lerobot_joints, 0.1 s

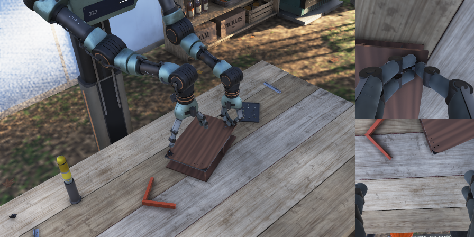R joints 47 -20 46 -14 -95 -76, 619 -46 1068, 0 0 -100, 0 100 0, 126, tips 0 -75 146, 12 74 147, -12 74 147. L joints 19 6 56 6 -75 -160, 500 289 854, 0 0 -100, 92 39 0, 0, tips 0 9 146, 12 -6 147, -12 -7 147. Torso joints 943. Base. Camera 1482 -697 2012, -63 45 -63, 63 77 -8
{"right_j1.pos": 46.9, "right_j2.pos": -19.9, "right_j3.pos": 46.0, "right_j4.pos": -13.5, "right_j5.pos": -94.5, "right_j6.pos": -76.3, "right_grip.pos": 100, "right_thumb_x.pos": 0.0, "right_thumb_y.pos": -74.9, "right_thumb_z.pos": 145.6, "right_index_x.pos": 11.5, "right_index_y.pos": 73.6, "right_index_z.pos": 146.7, "right_middle_x.pos": -11.5, "right_middle_y.pos": 73.7, "right_middle_z.pos": 146.7, "left_j1.pos": 18.6, "left_j2.pos": 5.6, "left_j3.pos": 56.5, "left_j4.pos": 5.5, "left_j5.pos": -75.2, "left_j6.pos": -160.1, "left_grip.pos": 0, "left_thumb_x.pos": 0.0, "left_thumb_y.pos": 8.6, "left_thumb_z.pos": 145.9, "left_index_x.pos": 11.5, "left_index_y.pos": -6.4, "left_index_z.pos": 147.0, "left_middle_x.pos": -11.5, "left_middle_y.pos": -7.0, "left_middle_z.pos": 147.2, "t1.pos": 943.4, "forward.pos": 0.0, "left.pos": 0.0, "turn_left.pos": 0.0}

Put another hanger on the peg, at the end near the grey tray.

{"right_j1.pos": 46.9, "right_j2.pos": -19.9, "right_j3.pos": 46.0, "right_j4.pos": -13.5, "right_j5.pos": -94.5, "right_j6.pos": -76.3, "right_grip.pos": 100, "right_thumb_x.pos": 0.0, "right_thumb_y.pos": -74.9, "right_thumb_z.pos": 145.6, "right_index_x.pos": 11.5, "right_index_y.pos": 73.6, "right_index_z.pos": 146.8, "right_middle_x.pos": -11.5, "right_middle_y.pos": 73.6, "right_middle_z.pos": 146.8, "left_j1.pos": 18.6, "left_j2.pos": 5.6, "left_j3.pos": 56.5, "left_j4.pos": 5.5, "left_j5.pos": -75.2, "left_j6.pos": -160.1, "left_grip.pos": 0, "left_thumb_x.pos": 0.0, "left_thumb_y.pos": 10.5, "left_thumb_z.pos": 145.9, "left_index_x.pos": 11.5, "left_index_y.pos": -8.4, "left_index_z.pos": 147.0, "left_middle_x.pos": -11.5, "left_middle_y.pos": -9.0, "left_middle_z.pos": 147.2, "t1.pos": 943.4, "forward.pos": 0.0, "left.pos": 0.1, "turn_left.pos": 0.0}
